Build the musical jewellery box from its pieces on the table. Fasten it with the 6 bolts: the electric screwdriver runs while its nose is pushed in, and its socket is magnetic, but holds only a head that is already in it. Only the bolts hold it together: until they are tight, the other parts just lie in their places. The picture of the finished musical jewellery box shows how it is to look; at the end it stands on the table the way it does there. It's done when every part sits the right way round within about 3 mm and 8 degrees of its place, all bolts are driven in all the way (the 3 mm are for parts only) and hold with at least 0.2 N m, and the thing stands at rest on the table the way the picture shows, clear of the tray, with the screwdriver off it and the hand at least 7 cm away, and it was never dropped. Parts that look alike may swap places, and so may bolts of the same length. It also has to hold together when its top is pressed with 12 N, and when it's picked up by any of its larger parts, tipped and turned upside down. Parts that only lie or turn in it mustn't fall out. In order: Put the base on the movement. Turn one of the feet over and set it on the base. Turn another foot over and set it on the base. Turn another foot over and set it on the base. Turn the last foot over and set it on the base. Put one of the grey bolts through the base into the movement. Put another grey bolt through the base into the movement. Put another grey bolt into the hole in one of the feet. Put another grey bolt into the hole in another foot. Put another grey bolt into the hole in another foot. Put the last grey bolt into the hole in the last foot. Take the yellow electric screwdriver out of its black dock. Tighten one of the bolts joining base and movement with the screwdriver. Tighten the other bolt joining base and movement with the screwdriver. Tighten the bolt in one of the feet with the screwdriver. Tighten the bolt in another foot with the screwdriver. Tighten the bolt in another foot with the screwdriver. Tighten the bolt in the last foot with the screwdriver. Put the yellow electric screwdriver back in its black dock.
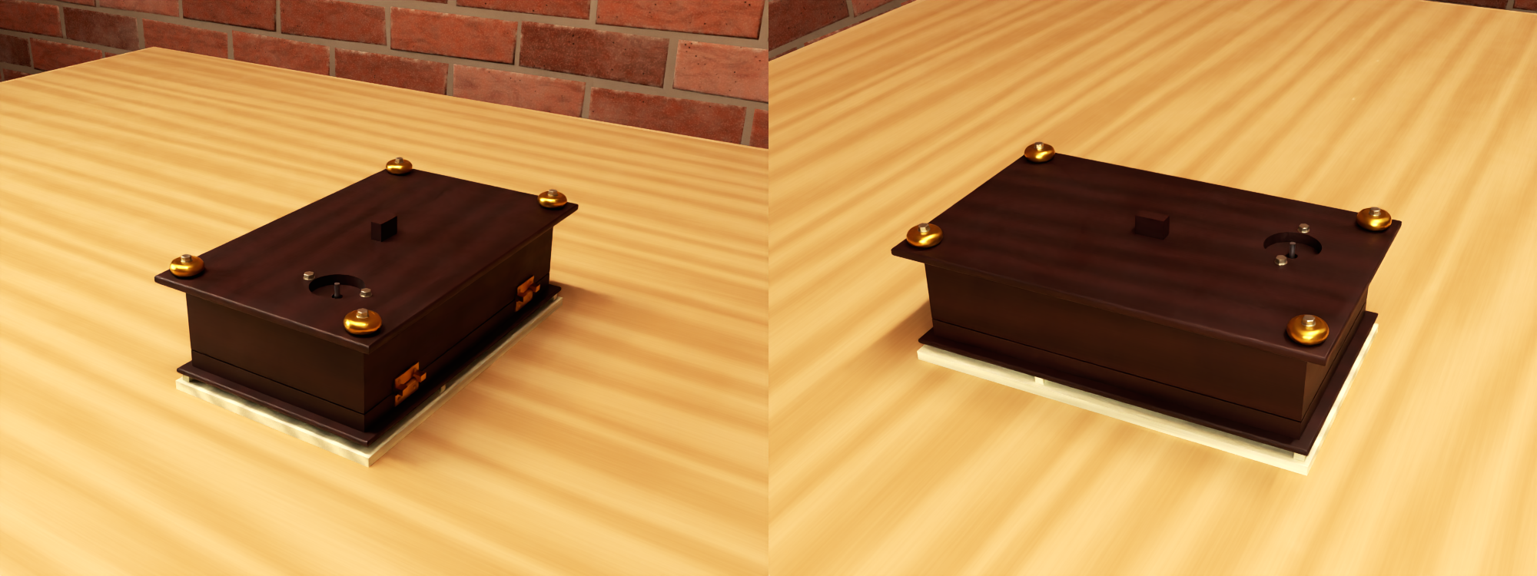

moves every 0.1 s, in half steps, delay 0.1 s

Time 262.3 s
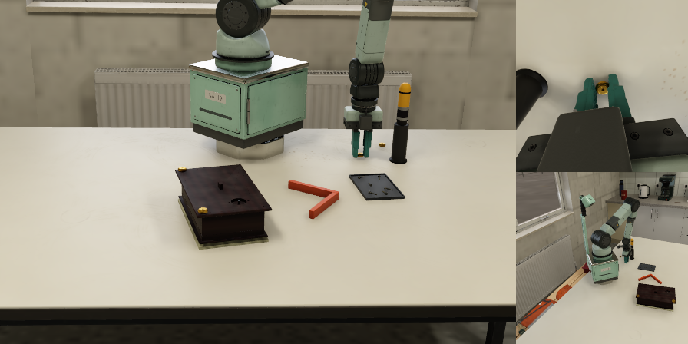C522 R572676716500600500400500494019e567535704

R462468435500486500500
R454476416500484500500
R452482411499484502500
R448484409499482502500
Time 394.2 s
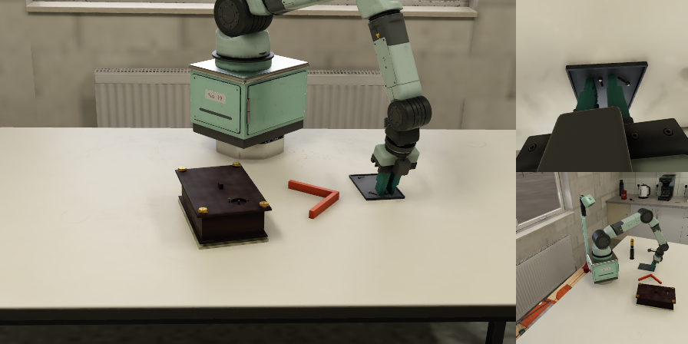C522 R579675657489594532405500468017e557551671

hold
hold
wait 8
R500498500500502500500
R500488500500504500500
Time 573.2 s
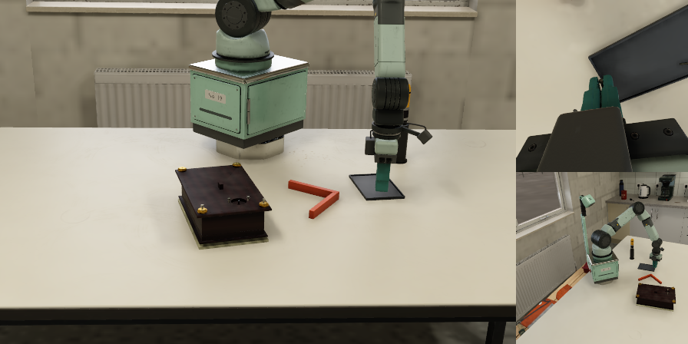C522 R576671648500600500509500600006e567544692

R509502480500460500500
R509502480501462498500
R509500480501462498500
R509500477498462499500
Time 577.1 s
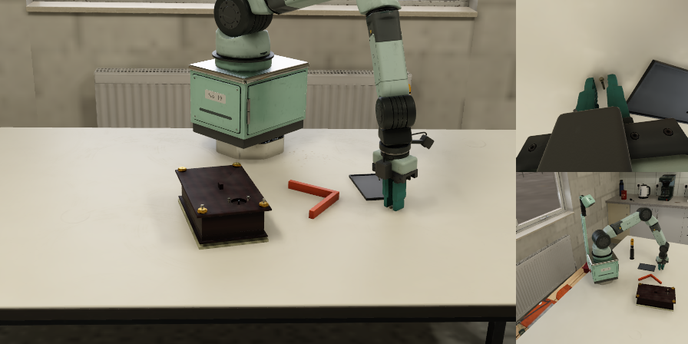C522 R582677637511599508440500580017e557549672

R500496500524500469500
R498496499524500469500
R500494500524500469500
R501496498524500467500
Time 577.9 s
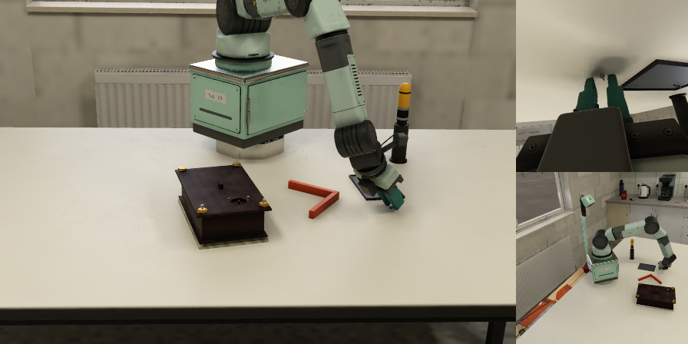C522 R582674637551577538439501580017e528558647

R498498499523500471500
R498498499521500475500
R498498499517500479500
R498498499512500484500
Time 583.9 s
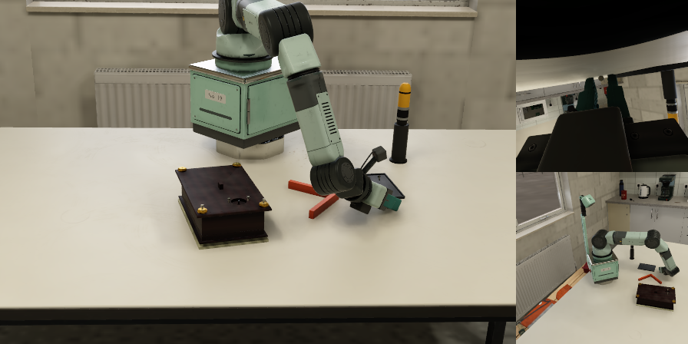C522 R581674637567550554437500578017e516576640

hold
hold
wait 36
R500490500
R497472501
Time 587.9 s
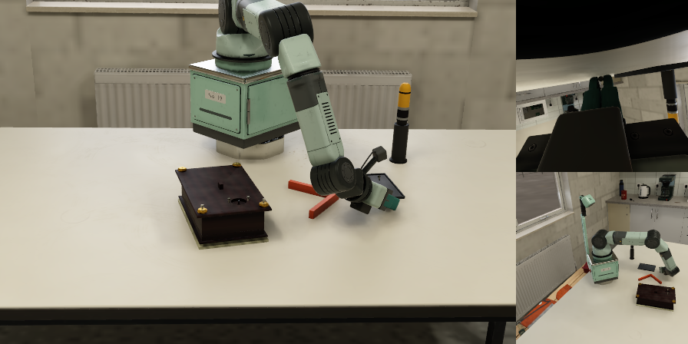C522 R581674637567550554437500578006e516576640

R486460502495502506500
R463460507489504515500
R444468511483508523500
R430474511480508528500
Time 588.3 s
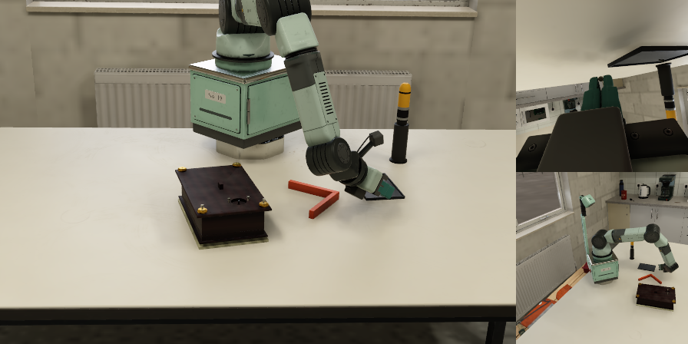C522 R576667638565557550439501579006e514565641

R424476510479508530500
R420478510478508532500
R421478511478508532500
R422476509480508533500
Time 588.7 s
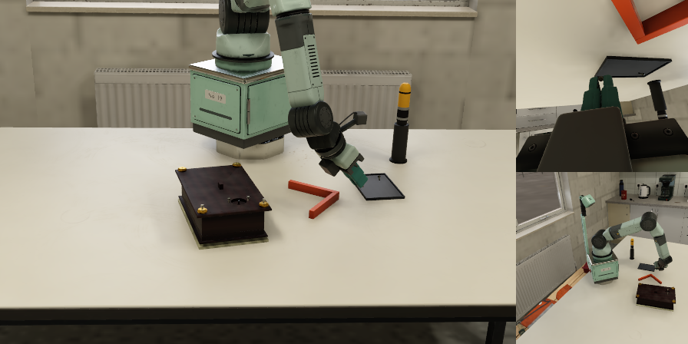C522 R560662640553577535445501583006e512544647

R422476509482508533500
R421476511483508532500
R421478511481510531500
R421476511482510533500
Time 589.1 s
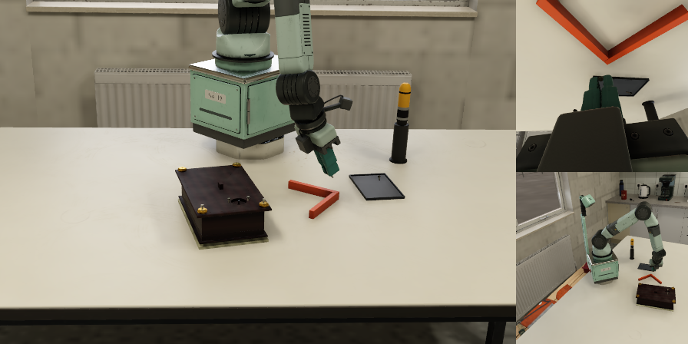C522 R543657642536591520450500587006e512529657

R421476511484508534500
R421476511484508534500
R421478511483510536500
R423478512484510534500
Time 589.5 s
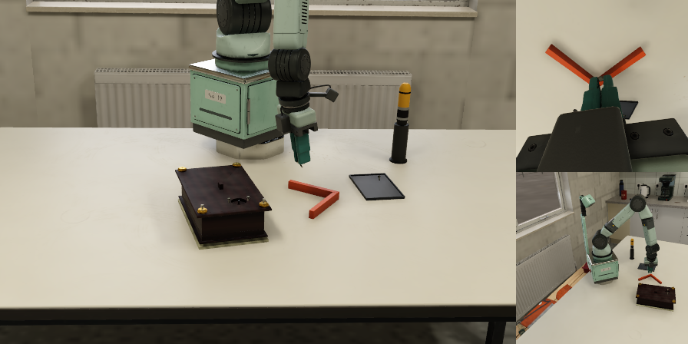C522 R526652645514599506456500590006e516518668

R422478509485508535500
R421476509485508535500
R421474507485508535500
R419474508486510538500
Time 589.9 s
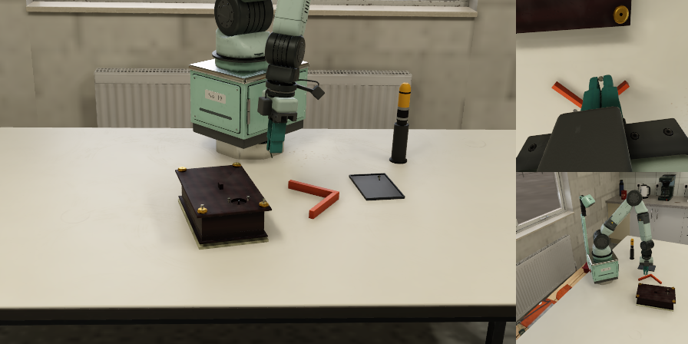C522 R510647647490599495462501593006e526513678

R421478509487510536500
R429486508489508532500
R448500506492506525500
R475518501496502513500
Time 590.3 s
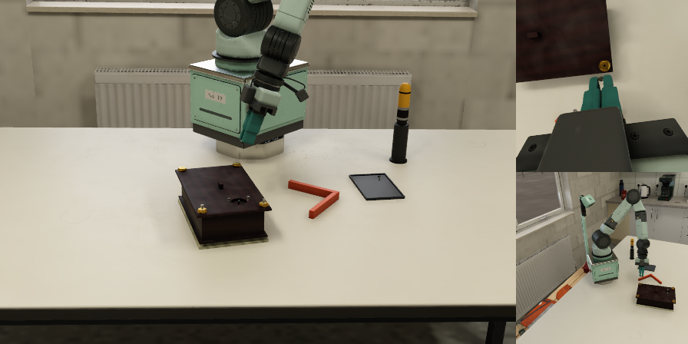C522 R494643649466593488468500595006e539516686

R492524498
hold
R502504501
hold
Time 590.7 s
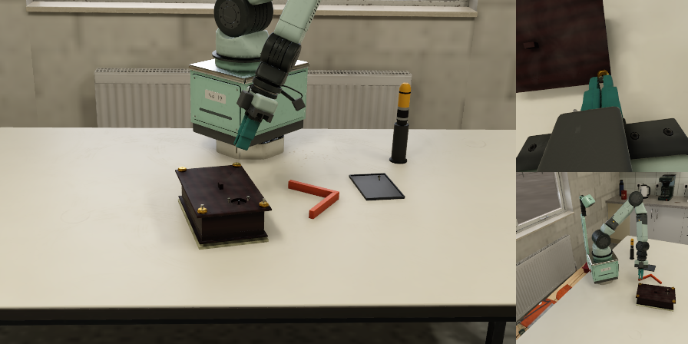C522 R492646649463592487468500595006e543520683

hold
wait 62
R501504498
R501508498
R500512500
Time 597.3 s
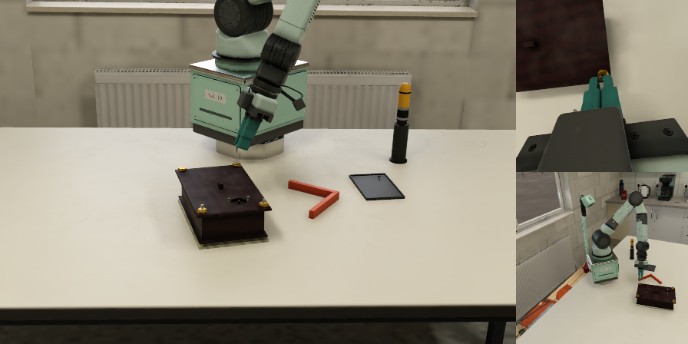C522 R492646649463592487468500595006e543520683

R500512500
R500512500
R500512500
R500512500
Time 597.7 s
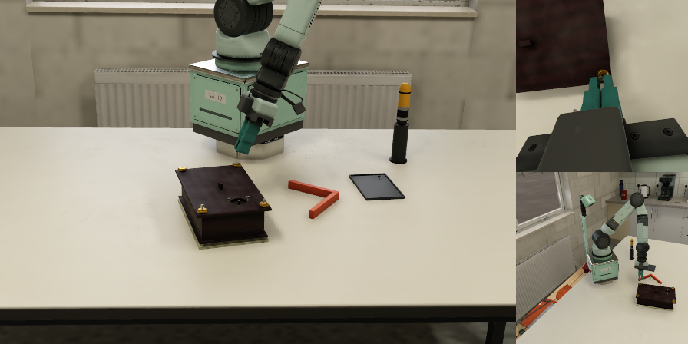C522 R492649649463592487469500595006e542522680

R500512500
R500512500
R500508500
R500506500
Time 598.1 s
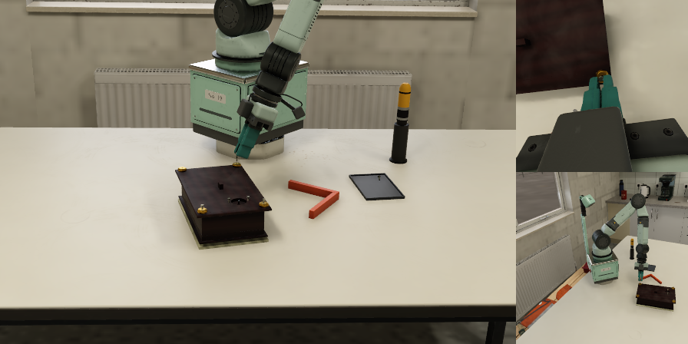C522 R492652649463592487469500595006e542524678

hold
R500502500
R500502500
R500502500
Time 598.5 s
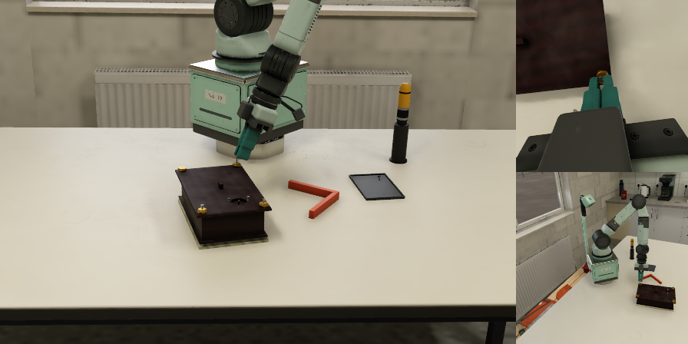C522 R492652649463592487468500595006e541524677

R500502500
R500502500
R500504500
R500504500
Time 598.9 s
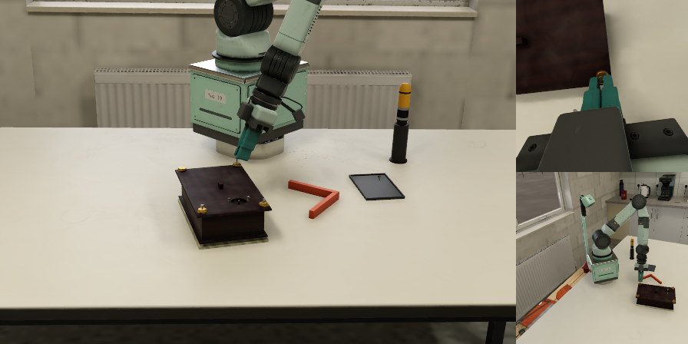C522 R492653649463592487468500595006e541524677

R500506500
R500506500
R500506500
R500506500
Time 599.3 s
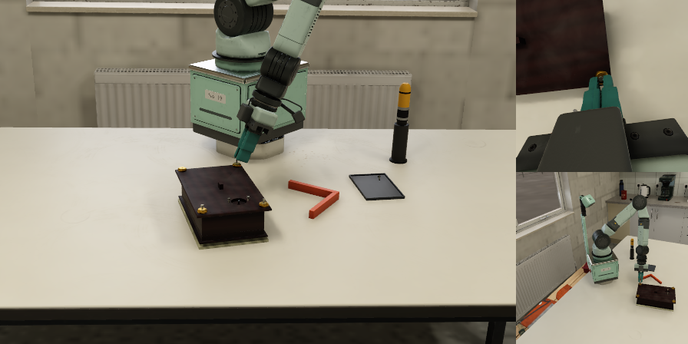C522 R492654649463592487468500595006e541525676

R500506500
R500504500
R500504500
hold
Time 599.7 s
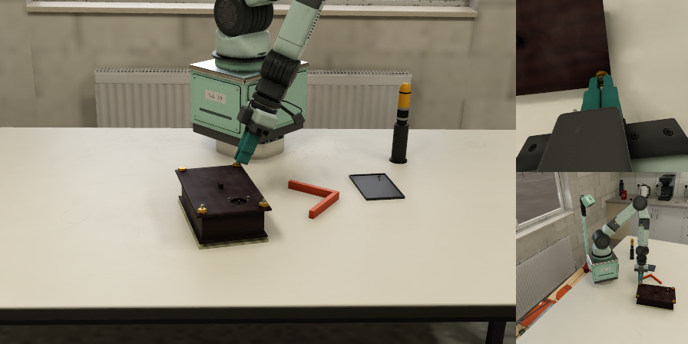C522 R492655649463592487468500595006e541526675

R500502500
R500502500
hold
R500500500
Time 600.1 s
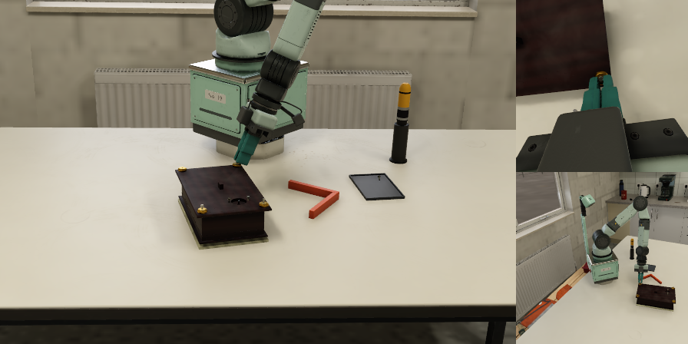C522 R492655649463592487469500595006e541526674

hold
hold
hold
hold
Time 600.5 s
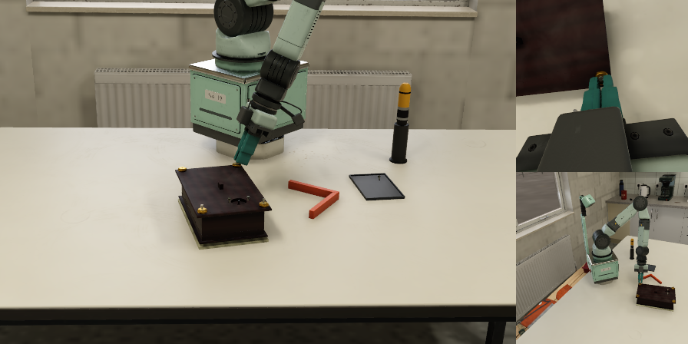C522 R492655649463592487468500595006e541526674

hold
hold
hold
hold
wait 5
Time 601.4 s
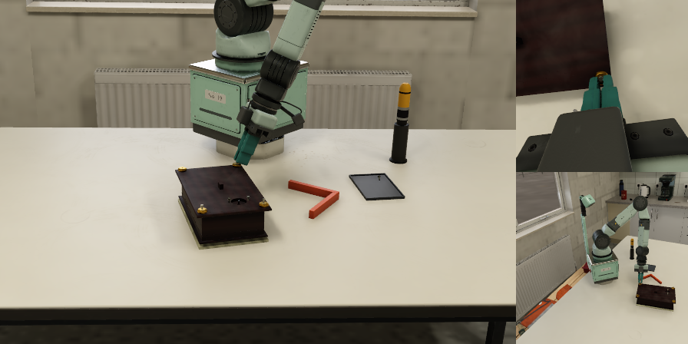C522 R492655649463592487468500595006e541526674

hold
R500500500500500500520
hold
hold
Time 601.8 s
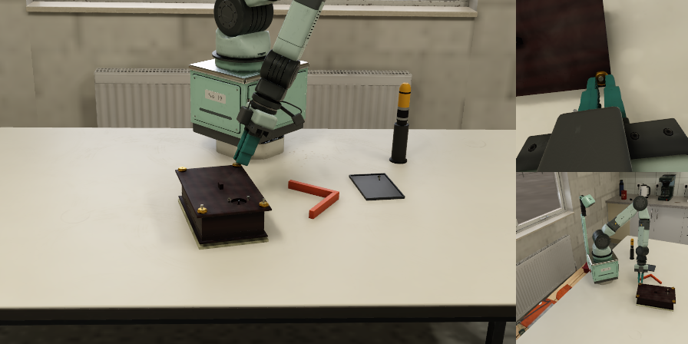C522 R492655649463592487468500595019e541526674

hold
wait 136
R500498500
R503484499500498500500
R507470499501494498485
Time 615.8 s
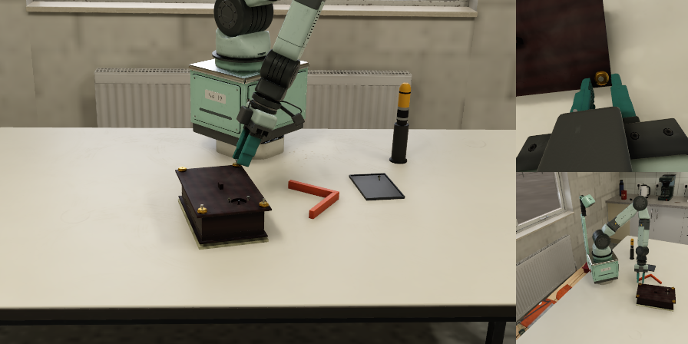C522 R492655649463592487468500595026e541526674

R517476497502484496500
R525492494503472493500
R531502495504466491500
R534504494504464491500
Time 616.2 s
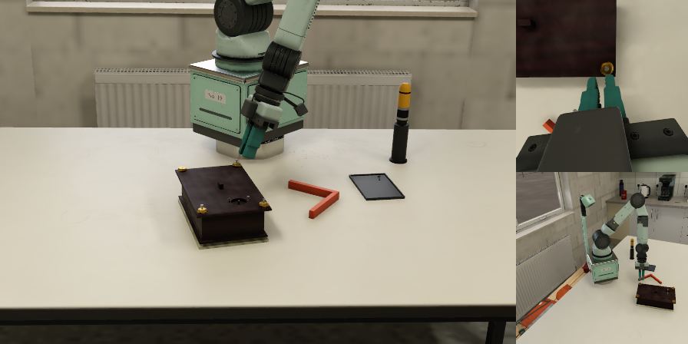C522 R495651648467593485458500591011e538521678

R536504495506464492500
R535502492506464492500
R535502492506462492500
R534504494506462492500
